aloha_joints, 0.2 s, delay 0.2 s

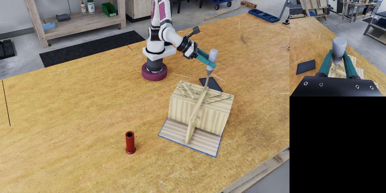R joints 25 10 114 52 74 44, 440 19 332, 58 67 -47, 75 -66 -1, 33. Camera 1007 -669 880, -64 38 -67, 50 86 1
[0.443, 0.181, 1.988, 0.915, 1.285, 0.769, 0.41]

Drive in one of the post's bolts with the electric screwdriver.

[0.443, 0.184, 1.989, 0.915, 1.283, 0.767, 0.00]
